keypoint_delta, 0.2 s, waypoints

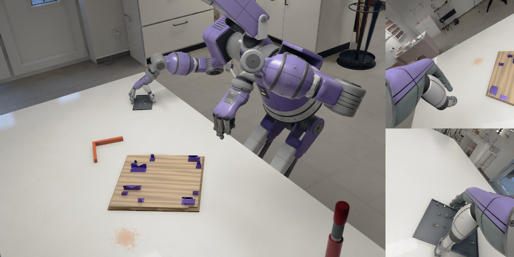R -305 965 1756, 4 99 -10, -99 5 12, 95, tips 15 -8 124, 21 102 125, 4 102 125, -12 103 122. L 60 664 987, 0 100 0, 69 0 72, 5, tips 15 -32 124, 15 -62 125, 7 -44 74, -10 -41 66. Base. Camera 983, -3 55 84, 100 6 0

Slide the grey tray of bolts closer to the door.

R501504501502497498512503498t500496499i500504499m499492502r500499501 L500500500t500501500m500500500r500500500 B500500500
